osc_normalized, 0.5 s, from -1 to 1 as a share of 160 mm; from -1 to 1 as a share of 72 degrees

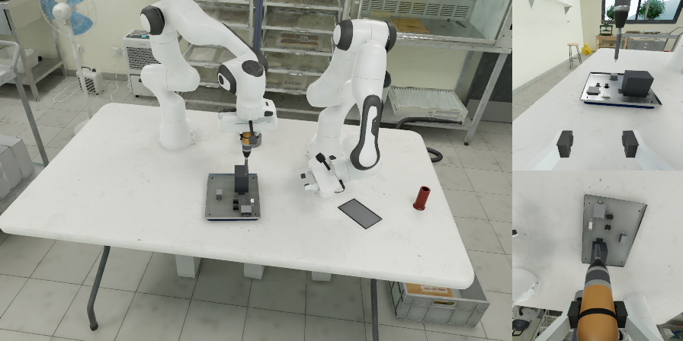R 446 38 316, -16 -6 -98, 30 -95 1, 35. L 439 266 138, 26 -94 -23, -96 -27 0, 54. Camera 1648 195 1075, -80 -8 -60, -13 99 4

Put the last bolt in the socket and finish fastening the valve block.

[-0.071, -0.533, -0.383, 0.005, -0.001, 0.023, 1.00, -0.070, 0.204, 0.169, 0.000, 0.000, 0.000, -0.35]
